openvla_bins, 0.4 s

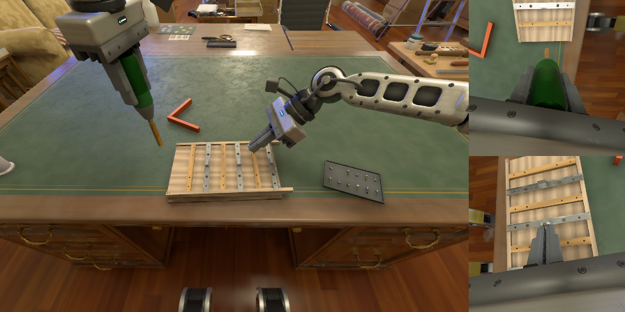R 49 -25 490, -67 55 50, -11 -74 66, 2. L -173 -116 344, 0 64 76, -21 75 -63, 38. Base. Head 0 50. Camera 454, 0 -64 -77

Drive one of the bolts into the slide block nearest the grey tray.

133 129 125 122 83 161 0 186 124 130 128 128 128 0 128 128 128 128 128
